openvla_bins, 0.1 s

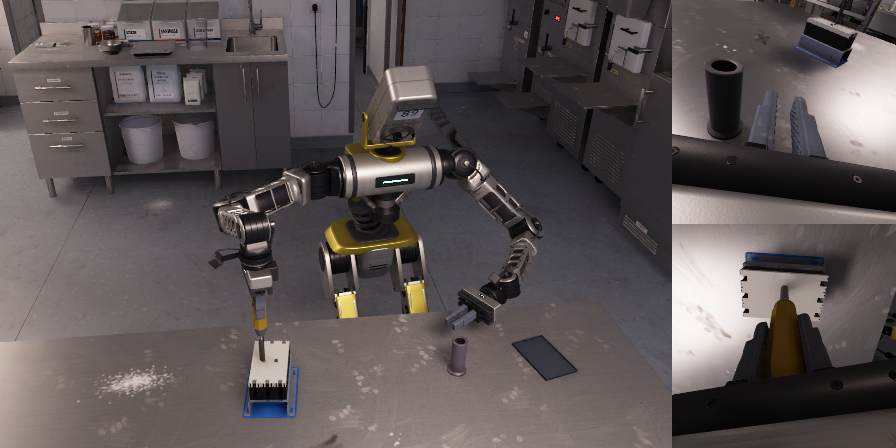R -173 190 1409, -1 87 49, -30 -47 83, 28. L 301 253 1623, -80 41 -44, -59 -40 70, 15. Base. Camera 1864, 0 -87 -49

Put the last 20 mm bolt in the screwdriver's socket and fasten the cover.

128 128 128 128 128 128 0 128 128 128 128 128 128 36 128 128 128
